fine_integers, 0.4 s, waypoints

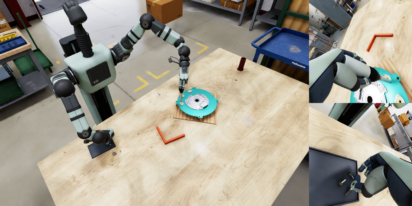R 422 -171 22, 0 0 -100, -68 73 0, 3, tips 15 28 91, 15 51 92, 5 36 62, -8 34 56. L 519 344 194, 1 -5 -100, -75 67 -4, 26, tips 8 -20 104, 21 -58 105, 6 -59 105, -9 -36 47. Base. Camera 1124 -329 983, -56 41 -72, 65 75 -7
42229,-17108,2250,11538,-29204,3,281,1455,2812,9072,1508,5087,9197,514,3620,6225,-830,3351,5564,51903,34437,19449,12756,-28534,763,2648,835,-1954,10404,2080,-5837,10499,570,-5888,10542,-850,-3603,4681,0,0,0

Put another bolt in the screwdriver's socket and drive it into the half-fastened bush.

42259,-17079,2256,11533,-29204,11,298,1467,2769,9001,1574,5110,9203,510,3623,6237,-830,3363,5593,52039,34514,21255,12734,-28517,760,1120,1482,-4836,9409,1827,-4352,10003,518,-4360,9934,-848,-3600,4677,-2,8,1
